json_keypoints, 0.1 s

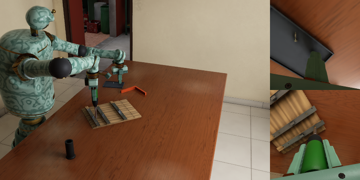R 420 -206 186, 1 0 -100, 0 -100 0, 34. L 584 329 22, 1 0 -100, 98 20 1, 0. Base. Camera 504 -1623 937, 9 89 -45, 100 -10 1
{"right": {"points": [418.3, -206.0, 305.6, 419.5, -178.9, 185.7, 419.7, -232.5, 185.6]}, "left": {"points": [582.9, 329.7, 141.9, 593.4, 331.3, 21.9, 573.8, 327.2, 21.8]}, "base": [0.0, 0.0, 0.000]}

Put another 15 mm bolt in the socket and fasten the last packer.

{"right": {"points": [418.6, -205.5, 306.5, 419.8, -195.5, 186.5, 419.9, -215.5, 186.5]}, "left": {"points": [579.5, 330.3, 141.2, 589.9, 331.9, 21.3, 570.1, 327.7, 21.2]}}
